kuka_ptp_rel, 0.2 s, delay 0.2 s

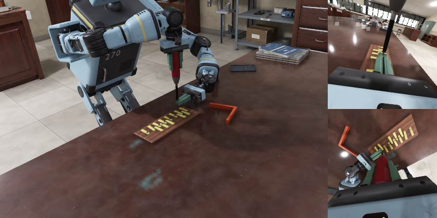R joints 129 11 -83 74 -83 101 -96, 554 -32 257, -1 0 -100, -35 -94 1, 33. L joints 88 29 -84 75 -14 43 -108, 550 -21 78, 0 -100 -8, -100 0 0, 2. Torso joints 374. Base. Camera 1437 -889 731, -66 58 -48, 69 72 -8

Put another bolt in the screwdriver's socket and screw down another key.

R: PTP_REL {A1 -0.60, A2 0.11, A3 -0.30, A4 0.38, A5 -0.42, A6 -0.57, A7 0.14}
R: GRIP(0.2)
L: PTP_REL {A1 -0.11, A2 0.14, A3 0.11, A4 0.36, A5 0.00, A6 -0.23, A7 -0.13}
L: GRIP(4.9)
